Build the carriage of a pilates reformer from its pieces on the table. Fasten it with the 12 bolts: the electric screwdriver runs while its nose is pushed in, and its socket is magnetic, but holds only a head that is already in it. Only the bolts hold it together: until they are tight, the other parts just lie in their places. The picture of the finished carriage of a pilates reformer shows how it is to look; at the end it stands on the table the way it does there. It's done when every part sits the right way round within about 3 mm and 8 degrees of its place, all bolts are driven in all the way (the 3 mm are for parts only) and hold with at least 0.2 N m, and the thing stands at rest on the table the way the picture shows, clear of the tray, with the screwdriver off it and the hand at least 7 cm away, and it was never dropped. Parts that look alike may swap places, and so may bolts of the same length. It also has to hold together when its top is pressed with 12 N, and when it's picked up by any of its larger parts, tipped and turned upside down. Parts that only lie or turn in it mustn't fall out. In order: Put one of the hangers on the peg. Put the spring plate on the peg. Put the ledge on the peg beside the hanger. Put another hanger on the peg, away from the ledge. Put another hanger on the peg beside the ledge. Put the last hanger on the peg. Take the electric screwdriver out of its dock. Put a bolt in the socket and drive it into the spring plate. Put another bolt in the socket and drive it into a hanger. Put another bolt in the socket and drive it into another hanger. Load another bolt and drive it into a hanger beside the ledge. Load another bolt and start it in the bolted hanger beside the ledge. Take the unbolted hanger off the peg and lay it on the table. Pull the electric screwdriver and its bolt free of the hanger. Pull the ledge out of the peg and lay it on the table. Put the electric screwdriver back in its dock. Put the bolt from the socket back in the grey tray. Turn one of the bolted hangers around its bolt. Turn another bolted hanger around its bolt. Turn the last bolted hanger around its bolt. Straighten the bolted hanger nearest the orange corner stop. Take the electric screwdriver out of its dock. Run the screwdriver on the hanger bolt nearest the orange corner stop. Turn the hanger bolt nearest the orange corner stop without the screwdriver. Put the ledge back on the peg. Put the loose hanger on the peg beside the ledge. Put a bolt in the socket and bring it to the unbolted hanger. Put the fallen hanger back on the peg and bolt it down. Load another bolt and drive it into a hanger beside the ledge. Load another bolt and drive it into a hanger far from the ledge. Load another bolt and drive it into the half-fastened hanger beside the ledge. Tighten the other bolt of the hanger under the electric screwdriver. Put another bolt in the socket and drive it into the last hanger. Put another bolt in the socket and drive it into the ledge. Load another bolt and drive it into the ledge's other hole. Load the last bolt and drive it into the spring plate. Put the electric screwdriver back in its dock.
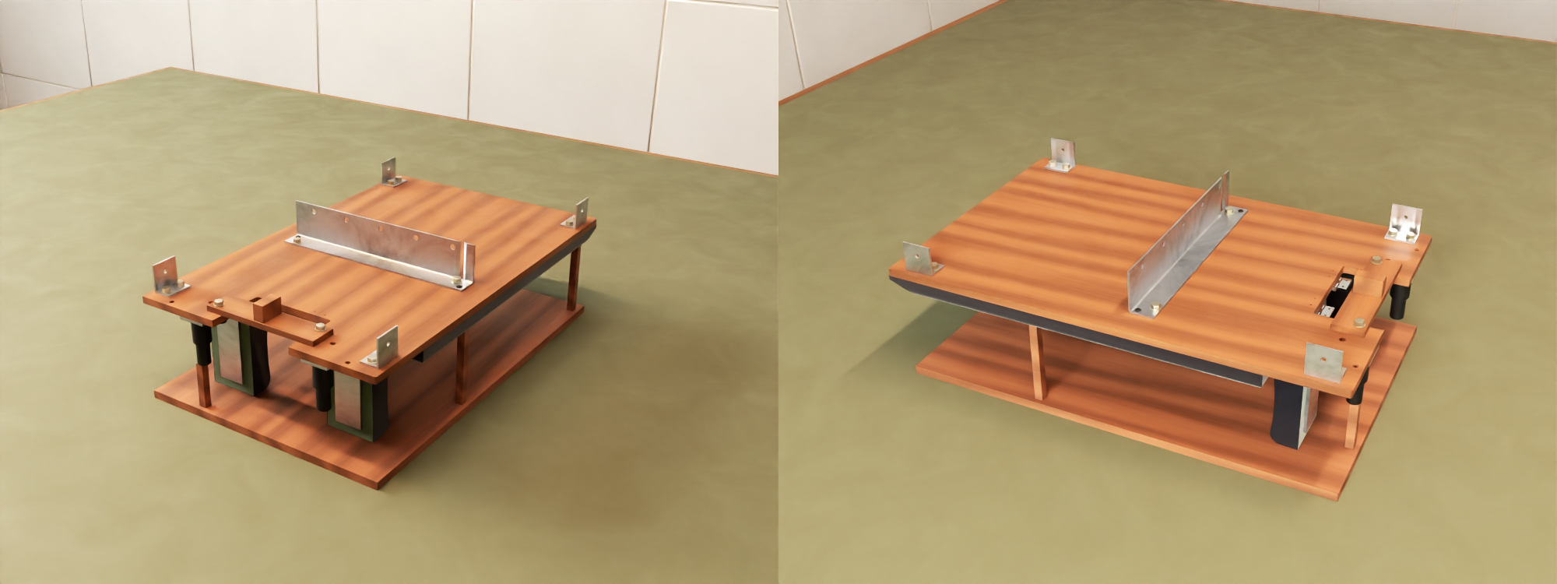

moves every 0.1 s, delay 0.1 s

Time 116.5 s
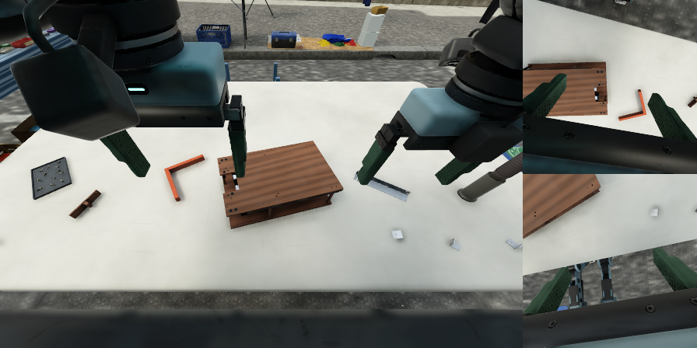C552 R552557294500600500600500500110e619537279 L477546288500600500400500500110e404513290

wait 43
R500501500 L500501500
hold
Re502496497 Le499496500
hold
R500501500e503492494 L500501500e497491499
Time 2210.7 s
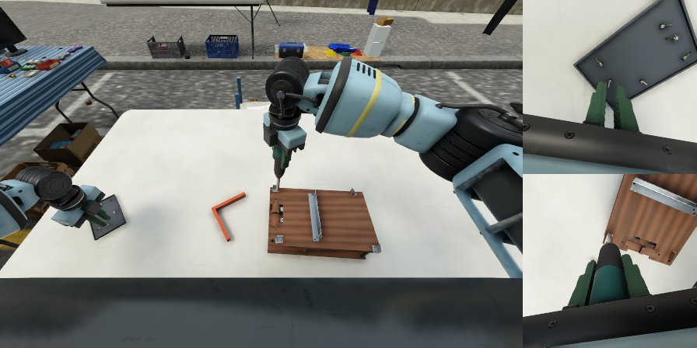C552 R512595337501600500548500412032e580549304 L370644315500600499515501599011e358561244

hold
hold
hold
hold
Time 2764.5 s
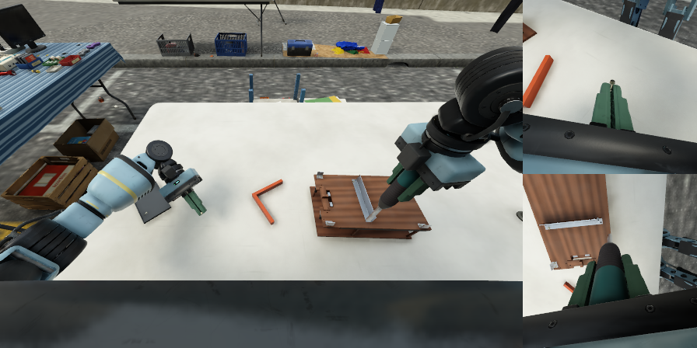C551 R566581306501600500511500401033e631546272 L460628316563547438423527442002e399592278

R448496498500497500500e470486538 L538491481472493498500
R448494499501497501500e467484536 L539488482475494498500
R449497498500497501500 L536495481479496498500
R449495498500496501500e460486532 L529496483487498499500
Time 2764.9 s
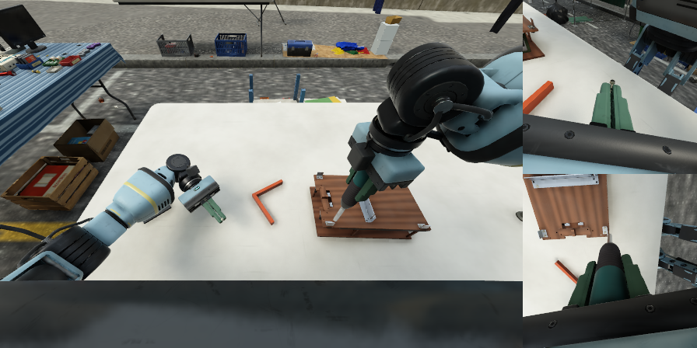C551 R541580306501600500516500401033e616541289 L478625307570518430429503430002e407600277

R448495498500496500500e457481529 L520498487493499500500
R448496498500497500500 L511500491
R449496498500497500500 L504501496
R450496498500497500500 L502501498
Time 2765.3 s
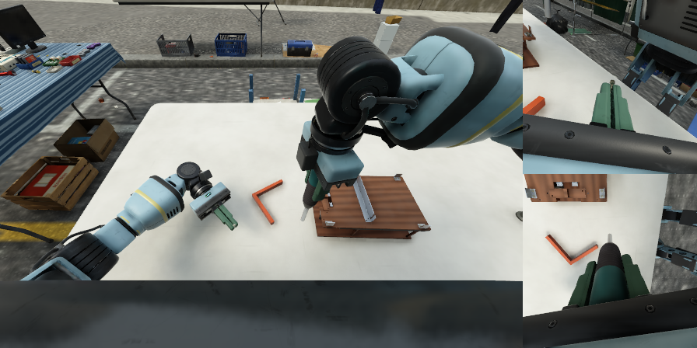C551 R522578305501600500521499402033e597536301 L482625304570515430429500429002e409602275

R449495498501497501500 L501500499
R448495498501498501500e451492513
R449496499500498500500
R450497499500498500500
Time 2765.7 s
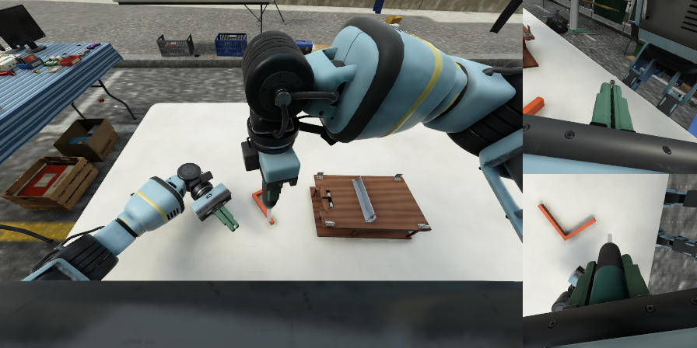C551 R497577304501600500525499403033e575533306 L483625303570516430429500429002e409602275

R456499499
R466503500501499501500
R479505501
R491506500500499500500
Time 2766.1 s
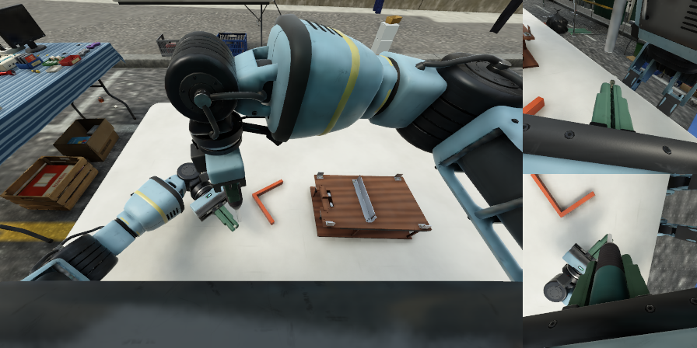C551 R484578304501600500526500403033e560533307 L483624303570516430429500429002e409602275

R498505500
hold
R500501500
R500500500
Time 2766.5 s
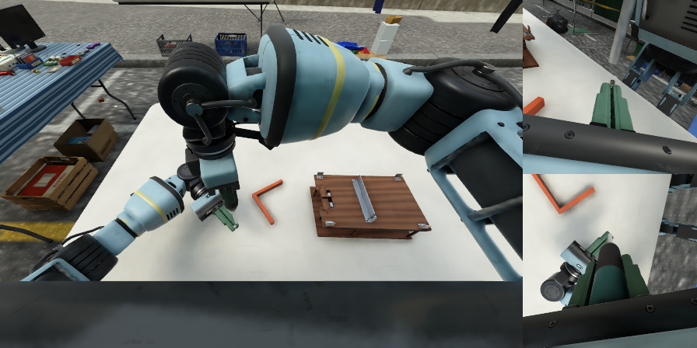C551 R483580304501600500526500404033e559534307 L483624303570516430429500429002e408602275

hold
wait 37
R498501500
R496504499
R496508499
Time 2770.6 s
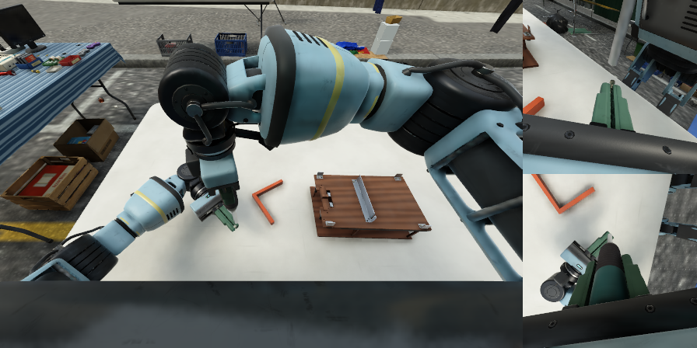C551 R483581304501600500526500404033e558534307 L483624303570516430429500429002e409602275

R497509499
R499506499
R499503500
R500501500
